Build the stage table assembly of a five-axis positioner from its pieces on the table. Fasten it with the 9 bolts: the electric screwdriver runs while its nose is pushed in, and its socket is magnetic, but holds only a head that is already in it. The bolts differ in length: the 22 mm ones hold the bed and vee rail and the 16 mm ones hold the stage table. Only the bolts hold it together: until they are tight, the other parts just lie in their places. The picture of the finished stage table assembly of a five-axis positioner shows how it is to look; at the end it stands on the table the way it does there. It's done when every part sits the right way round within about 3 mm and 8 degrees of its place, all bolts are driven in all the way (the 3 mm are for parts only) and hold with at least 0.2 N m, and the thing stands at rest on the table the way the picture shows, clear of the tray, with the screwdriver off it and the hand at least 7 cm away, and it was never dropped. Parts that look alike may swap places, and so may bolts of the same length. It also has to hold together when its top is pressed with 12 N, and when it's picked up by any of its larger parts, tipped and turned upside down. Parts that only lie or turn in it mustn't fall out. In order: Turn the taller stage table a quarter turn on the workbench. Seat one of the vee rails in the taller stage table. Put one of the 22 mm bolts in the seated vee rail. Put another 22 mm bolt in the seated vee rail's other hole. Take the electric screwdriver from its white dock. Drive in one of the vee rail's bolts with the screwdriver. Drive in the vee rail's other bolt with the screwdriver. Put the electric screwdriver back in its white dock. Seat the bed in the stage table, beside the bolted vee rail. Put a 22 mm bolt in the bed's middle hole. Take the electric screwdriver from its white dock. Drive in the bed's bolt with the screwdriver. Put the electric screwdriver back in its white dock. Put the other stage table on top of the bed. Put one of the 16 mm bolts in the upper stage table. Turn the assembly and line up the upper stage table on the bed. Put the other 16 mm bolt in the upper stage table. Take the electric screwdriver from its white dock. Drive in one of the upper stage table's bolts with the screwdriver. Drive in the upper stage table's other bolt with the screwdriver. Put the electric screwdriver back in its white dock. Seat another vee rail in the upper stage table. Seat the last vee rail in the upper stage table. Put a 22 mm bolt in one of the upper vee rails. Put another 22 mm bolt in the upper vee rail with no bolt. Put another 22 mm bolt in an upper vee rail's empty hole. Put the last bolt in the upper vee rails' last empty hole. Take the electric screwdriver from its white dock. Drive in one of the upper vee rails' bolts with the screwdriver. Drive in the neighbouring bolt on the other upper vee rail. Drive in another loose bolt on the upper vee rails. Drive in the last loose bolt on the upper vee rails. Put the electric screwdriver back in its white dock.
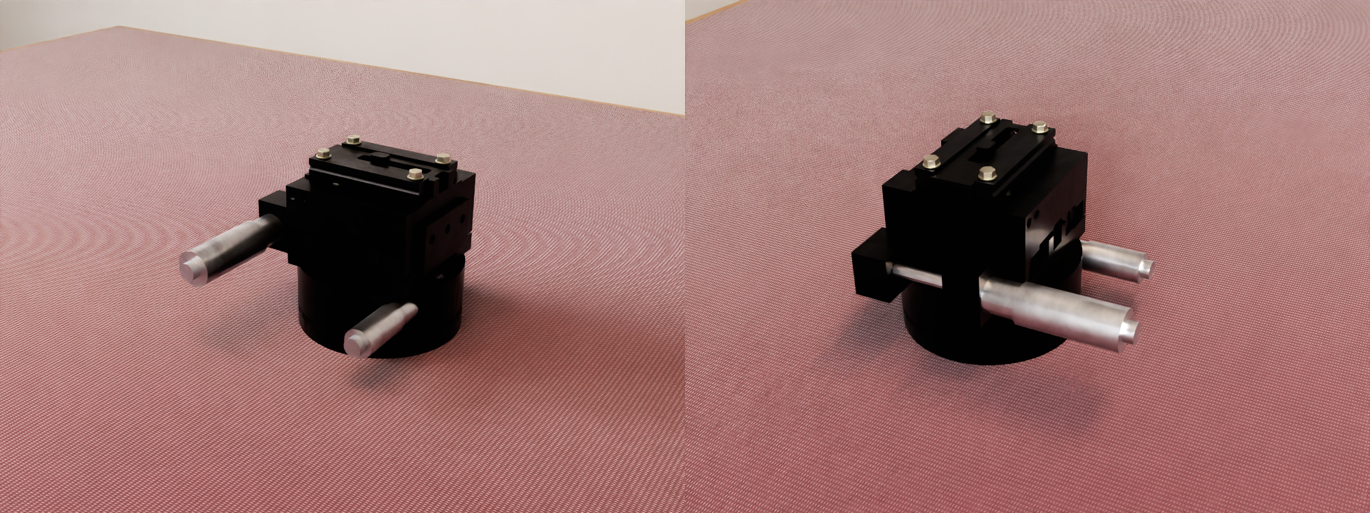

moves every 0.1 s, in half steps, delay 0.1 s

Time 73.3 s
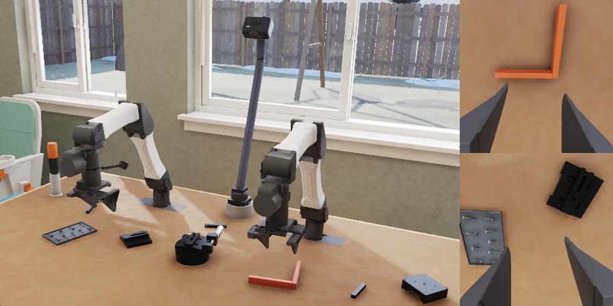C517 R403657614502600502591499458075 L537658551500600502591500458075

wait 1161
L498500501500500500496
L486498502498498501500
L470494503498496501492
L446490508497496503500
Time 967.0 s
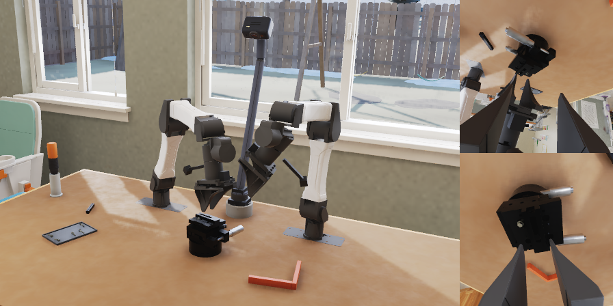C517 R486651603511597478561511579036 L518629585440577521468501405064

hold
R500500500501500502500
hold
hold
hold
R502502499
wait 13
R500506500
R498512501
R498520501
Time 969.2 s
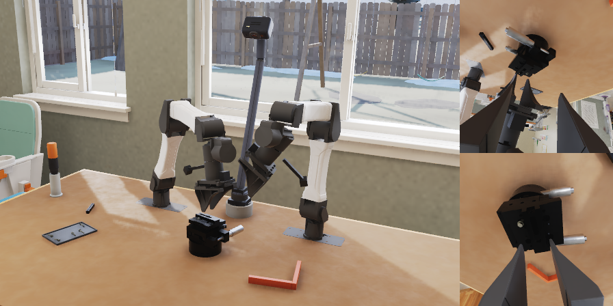C517 R486651603510597478561511578036 L518629585440577521468501405064

R499522502
R501520502
R498518499
R498514499
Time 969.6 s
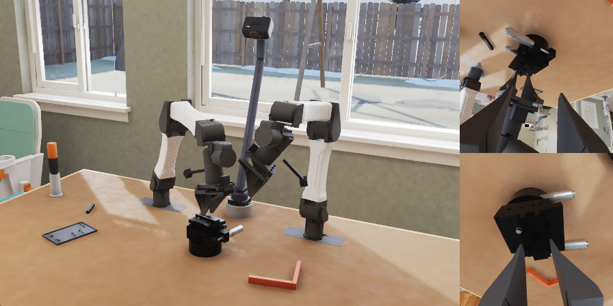C517 R486655603510597479561511579036 L518629585440577521468501405064

hold
R498500499
hold
hold
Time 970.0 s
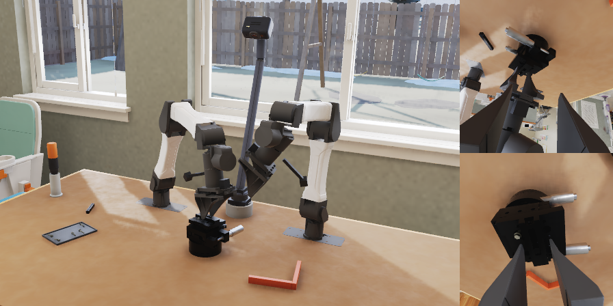C517 R486657603510597479561511579036 L518629585440577521468501405064

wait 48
R499496498498500499464
hold
R500496500
hold
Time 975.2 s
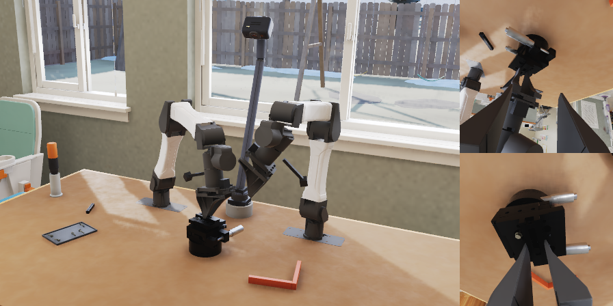C517 R485657603510597479561511578022 L518629585440577521468501405064

R500494500
R499488498
R499480496498500499500
R501474496
R503470491495500497500
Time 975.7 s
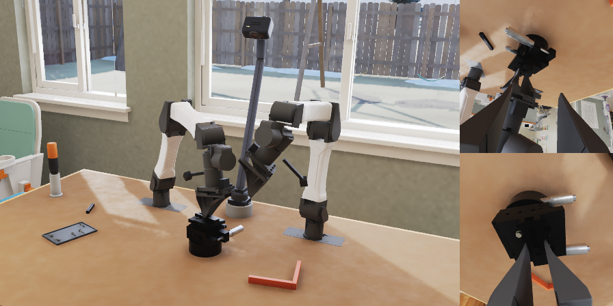C517 R485657603509597480561510579022 L518629585440577521468501405064

R502474485496500495500
R499480482500502494500
R493486477502502493500
R492490475502502493500
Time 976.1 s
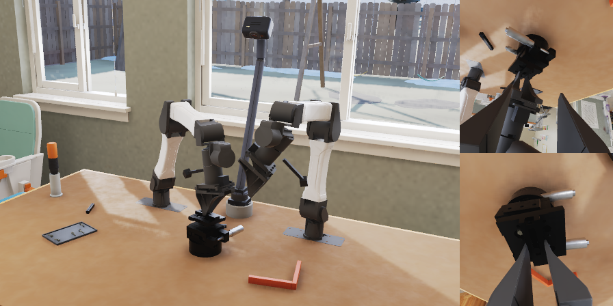C517 R485654602511598481562508578022 L518629585440577521468501405064

R494492475504502493500
R495490478
hold
hold
